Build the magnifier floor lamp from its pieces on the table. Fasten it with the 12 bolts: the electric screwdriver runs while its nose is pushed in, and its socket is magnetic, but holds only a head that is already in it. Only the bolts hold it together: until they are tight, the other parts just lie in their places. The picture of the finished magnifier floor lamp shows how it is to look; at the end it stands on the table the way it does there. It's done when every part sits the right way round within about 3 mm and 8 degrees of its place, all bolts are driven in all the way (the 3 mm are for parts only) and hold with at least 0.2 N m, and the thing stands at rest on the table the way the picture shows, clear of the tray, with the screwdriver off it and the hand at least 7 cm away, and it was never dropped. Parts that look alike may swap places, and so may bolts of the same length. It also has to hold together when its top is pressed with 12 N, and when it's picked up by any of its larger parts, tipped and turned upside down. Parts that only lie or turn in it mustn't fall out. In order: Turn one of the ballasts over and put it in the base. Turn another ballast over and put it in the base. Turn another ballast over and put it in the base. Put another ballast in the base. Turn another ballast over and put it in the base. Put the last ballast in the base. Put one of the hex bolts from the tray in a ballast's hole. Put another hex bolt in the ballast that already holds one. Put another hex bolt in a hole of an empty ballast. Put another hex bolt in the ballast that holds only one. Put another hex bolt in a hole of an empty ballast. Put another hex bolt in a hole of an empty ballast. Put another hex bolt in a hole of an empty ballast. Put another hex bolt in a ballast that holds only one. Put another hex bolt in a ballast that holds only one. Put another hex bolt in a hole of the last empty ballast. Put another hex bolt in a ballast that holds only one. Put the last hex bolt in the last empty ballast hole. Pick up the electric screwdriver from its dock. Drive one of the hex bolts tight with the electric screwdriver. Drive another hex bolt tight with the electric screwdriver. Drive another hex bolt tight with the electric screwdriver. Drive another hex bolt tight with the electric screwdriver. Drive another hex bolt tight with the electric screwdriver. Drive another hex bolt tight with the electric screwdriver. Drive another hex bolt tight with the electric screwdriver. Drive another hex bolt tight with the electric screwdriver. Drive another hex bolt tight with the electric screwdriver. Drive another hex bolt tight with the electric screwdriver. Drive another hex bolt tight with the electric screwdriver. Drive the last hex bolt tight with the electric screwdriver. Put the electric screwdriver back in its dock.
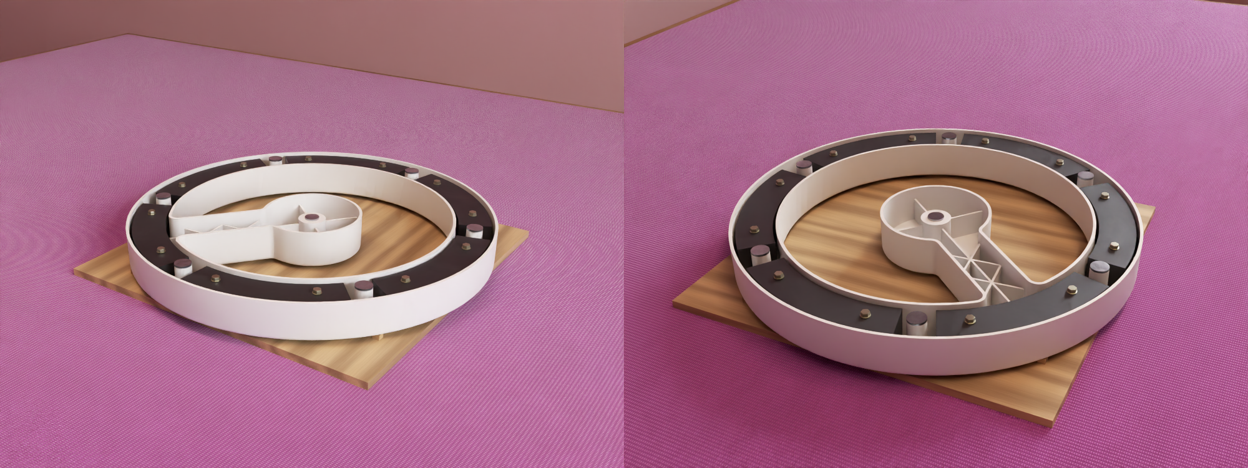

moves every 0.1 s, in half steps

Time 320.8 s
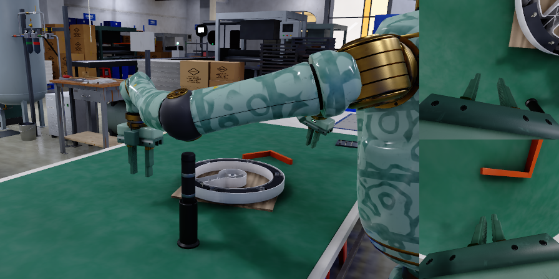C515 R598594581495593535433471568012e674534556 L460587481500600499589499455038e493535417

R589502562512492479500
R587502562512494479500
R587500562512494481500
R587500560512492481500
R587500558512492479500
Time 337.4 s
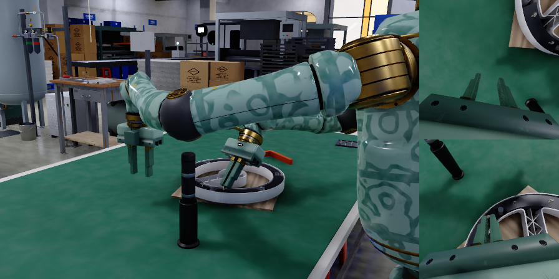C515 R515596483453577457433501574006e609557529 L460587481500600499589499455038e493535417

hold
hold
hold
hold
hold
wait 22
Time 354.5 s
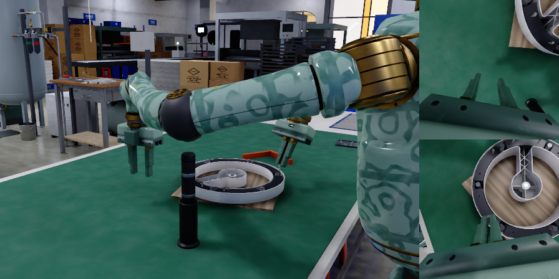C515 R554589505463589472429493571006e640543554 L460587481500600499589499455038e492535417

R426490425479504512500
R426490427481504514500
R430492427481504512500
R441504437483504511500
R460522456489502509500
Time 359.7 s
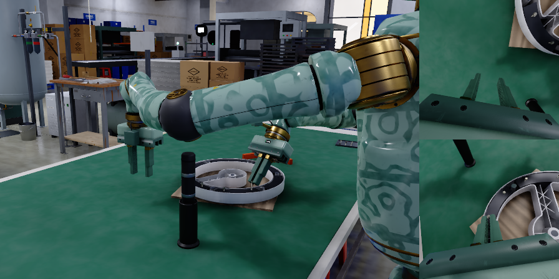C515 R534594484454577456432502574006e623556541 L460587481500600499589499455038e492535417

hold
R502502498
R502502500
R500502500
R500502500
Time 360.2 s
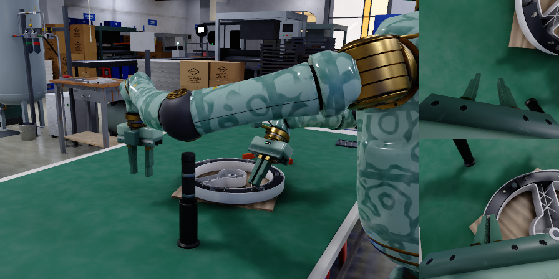C515 R534595484454577456432502574006e623556541 L460587481500600499589499455038e492535417

hold
R502502500
R500502500
R500502500
hold
hold
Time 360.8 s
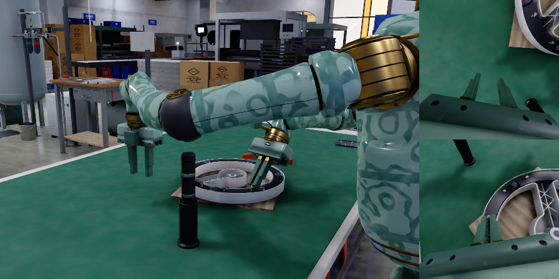C515 R534596484454577456432502574006e623557540 L460587481500600499589499455038e492535417

hold
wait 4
R500498500500500500514
R500498500500500500506
hold
hold
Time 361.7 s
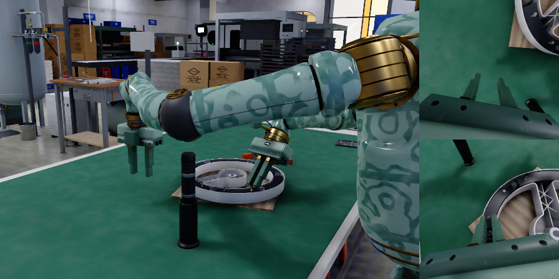C515 R534596484454577456432502574012e623557540 L460587481500600499589499455038e492535417

R502496498
R502486498
R508476505
R520470524506498497500
R536470545513498493500
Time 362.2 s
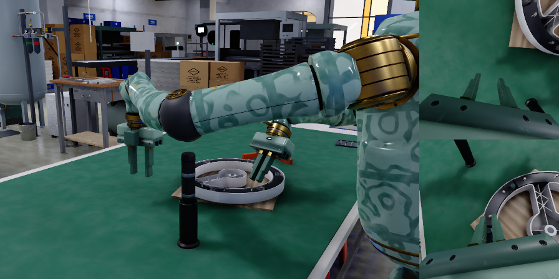C515 R536591487455578457432501573012e624553543 L460587481500600499589499455038e492535417

R554486565517498489500
R565502580519496488500
R567506586519496488500
R567506586521496486500
R569506586521496486500
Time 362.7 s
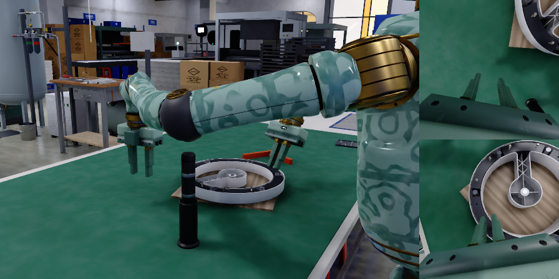C515 R553590508464589471430495571012e637544553 L460587481500600499589499455038e492535417

R567504584521496486500
R569506584521496486500
R569506582521496486500
R569506584522496484500
R567506586522496484500
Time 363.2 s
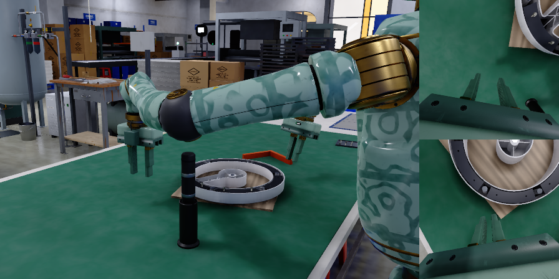C515 R571592532477597489427490567012e652536558 L460587481500600499589499455038e492535417

R567506584519496486500
R569504582519496486500
R569502586522496484500
R568502588522496484500
R568502588520496484500
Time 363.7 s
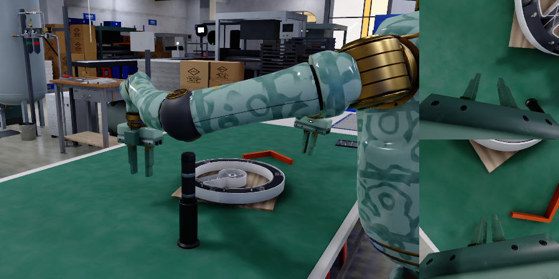C515 R590593556490599507423488562012e666530559 L460587481500600499589499455038e492535417

R568502588520496484500
R568502588520496484500
R568502588520496484500
R567500586522496484500
R565498586521496486500
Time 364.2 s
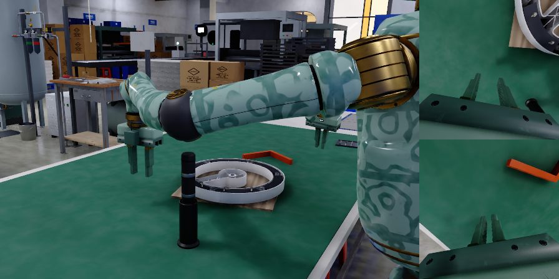C515 R608594580505597525418489557012e676528557 L460587481500600499589499455038e492535417

R565496584519496486500
R569496586520496484500
R570500589520496484500
R568502588520496484500
R567498586520496484500
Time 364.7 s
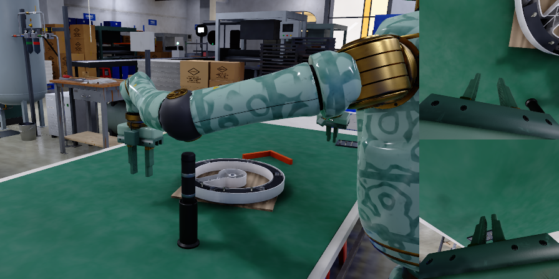C515 R627594605518589542415492552012e682528555 L460587481500600499589499455038e492535417

R565496584520496484500
R565498582520496484500
R565498582520496484500
R565498582520498484500
R561502580517498485500e490502503
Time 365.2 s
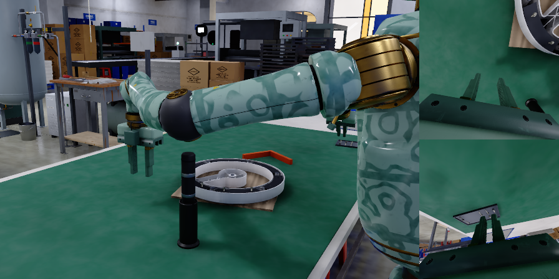C515 R645593628530577557413498549012e683529555 L460587481500600499589499455038e492535417

R550516567513498489500
R536524551509498493500
R521526530506498497500
R509520515
hold
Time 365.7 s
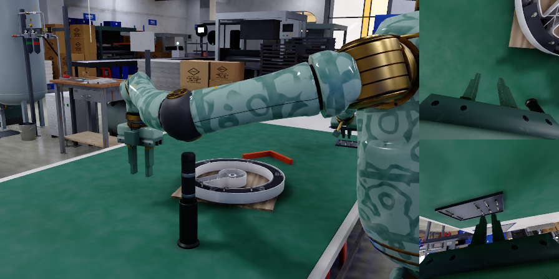C515 R654599640534571562412500547012e679532555 L460587481500600499589499455038e492535417

R498502500
hold
hold
hold
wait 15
R504502504
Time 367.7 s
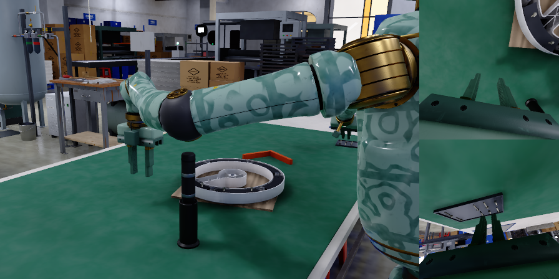C515 R654599641533571562412500547012e678532555 L460587481500600499589499455038e492535417

R507506513500498500500
R512512523500494500500
R519516532500492500500
R518516528500494500500
R511516517
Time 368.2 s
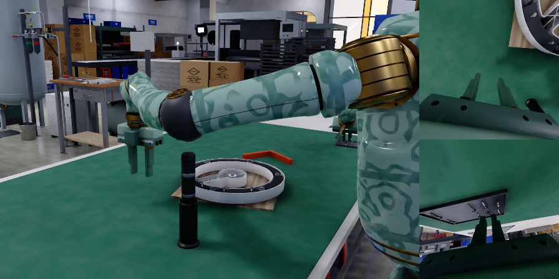C515 R658603647530571564410500543012e675534556 L460587481500600499589499455038e492535417

R505514509
R502512502
hold
hold
hold
R500500500500500500488
